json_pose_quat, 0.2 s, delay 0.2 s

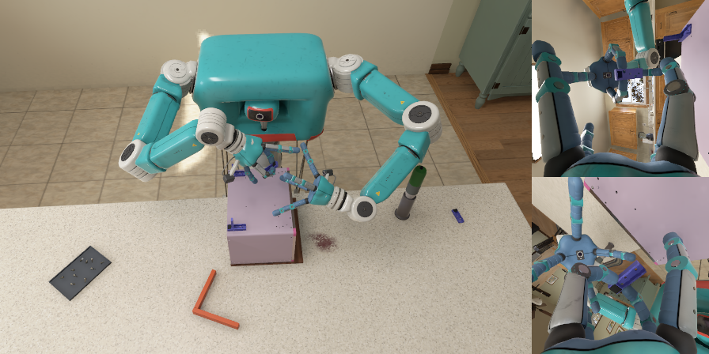R 420 19 275, -1 70 -71, -100 -2 0, 12, tips 0 -13 111, 75 0 122, 0 12 111, -83 0 119. L 459 47 276, -32 -91 27, -62 -2 -79, 126, tips 0 72 123, 95 0 110, 0 -72 123, -96 0 109. Base. Camera 1151 -21 1088, -65 2 -76, 3 100 -1
{"right": {"position": [0.420, 0.019, 0.275], "rotation": [0.266, -0.660, 0.648, 0.272], "gripper": 0.012, "thumb": [0.000, -0.013, 0.111], "index": [0.075, 0.000, 0.122], "middle": [0.000, 0.012, 0.111], "ring": [-0.083, 0.000, 0.119]}, "left": {"position": [0.459, 0.047, 0.276], "rotation": [0.365, 0.086, -0.599, 0.707], "gripper": 0.126, "thumb": [0.000, 0.072, 0.123], "index": [0.095, 0.000, 0.110], "middle": [0.000, -0.072, 0.123], "ring": [-0.096, 0.000, 0.109]}, "base": [0.000, 0.000, 0.000]}

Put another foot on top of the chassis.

{"right": {"position": [0.442, 0.024, 0.293], "rotation": [0.196, -0.686, 0.672, 0.201], "gripper": 0.000, "thumb": [0.000, -0.007, 0.108], "middle": [0.000, 0.002, 0.105], "ring": [-0.085, 0.000, 0.117]}, "left": {"position": [0.452, 0.108, 0.308], "rotation": [0.319, 0.091, -0.699, 0.633], "gripper": 0.098, "thumb": [0.000, 0.056, 0.123], "index": [0.097, 0.000, 0.109], "middle": [0.000, -0.054, 0.123], "ring": [-0.096, 0.000, 0.108]}}
